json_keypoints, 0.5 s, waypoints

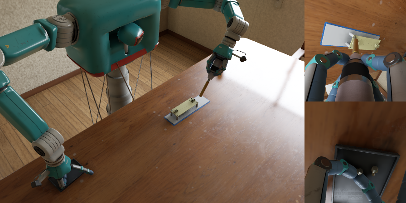R 362 -528 1, 0 0 -100, -86 50 0, 0, tips 0 -6 110, 93 0 111, 0 6 110, -95 0 110. L 456 190 160, -1 -56 -83, 89 -39 25, 26, tips 0 21 121, 20 0 122, 0 -19 122, -19 0 122. Base. Camera 917 -643 816, -52 52 -67, 70 71 1
{"right": {"points": [362.3, -528.6, 121.2, 370.6, -533.1, 1.2, 353.3, -523.1, 1.3], "thumb": [0.0, -5.9, 110.1], "index": [93.1, 0.0, 110.9], "middle": [0.0, 6.3, 110.1], "ring": [-94.6, 0.0, 109.7]}, "left": {"points": [458.1, 257.7, 258.9, 476.9, 181.1, 165.6, 435.9, 199.2, 153.9], "thumb": [0.0, 20.6, 121.3], "index": [20.1, 0.0, 122.1], "middle": [0.0, -19.1, 122.1], "ring": [-19.4, 0.0, 122.2]}, "base": [0.0, 0.0, 0.000]}

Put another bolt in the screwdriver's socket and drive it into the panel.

{"right": {"points": [362.0, -529.0, 125.9, 370.3, -533.5, 5.9, 353.0, -523.4, 6.0], "thumb": [0.0, -3.6, 108.5], "index": [84.0, 0.0, 117.5], "middle": [0.0, 2.2, 107.2], "ring": [-84.2, 0.0, 117.2]}, "left": {"points": [457.9, 257.7, 260.0, 470.2, 184.1, 164.7, 442.3, 196.4, 156.8], "thumb": [0.0, -4.4, 105.3], "index": [-21.9, 6.0, 82.1], "middle": [1.0, 17.9, 90.1], "ring": [21.6, 8.0, 85.2]}}
